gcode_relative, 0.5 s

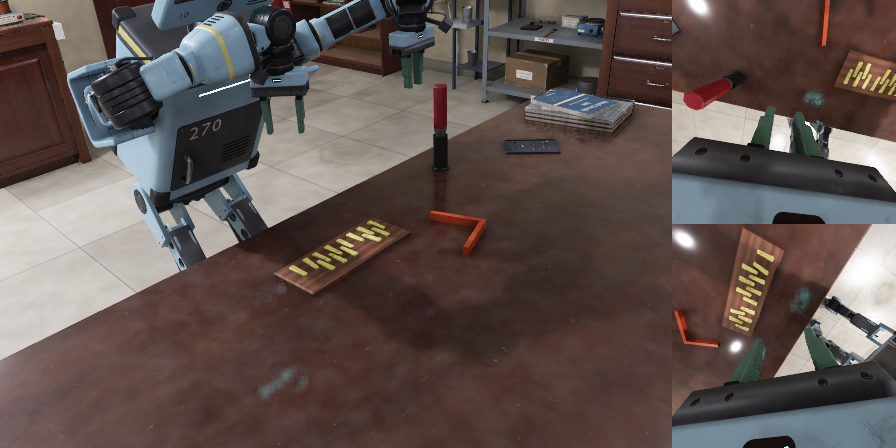R 432 -46 282, 0 0 -100, -77 -64 0, 56. L 470 319 292, 0 0 -100, 3 -100 0, 26. Base. Camera 1441 -801 731, -66 57 -48, 68 72 -8

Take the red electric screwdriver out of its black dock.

M100 (base) 0.0 36.0 0.0
